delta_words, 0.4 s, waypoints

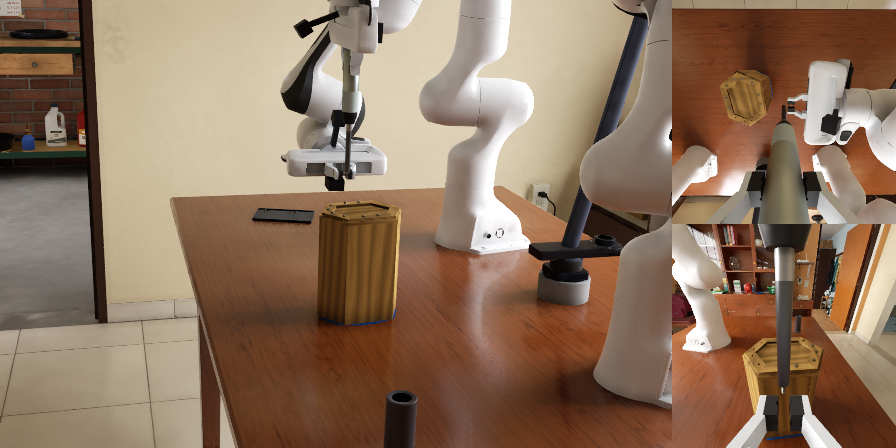R 28 392 1622, 25 10 -96, -97 -1 -25, 9. L 34 184 1600, -2 100 0, -25 0 97, 31. Camera 626, 1 29 96, 100 -3 0

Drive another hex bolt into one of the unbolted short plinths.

R left 20 down 7 away 61 tipaway 1 ccw 4 tipleft 23 open 1 L right 26 down 9 near 41 tipaway 0 close 10
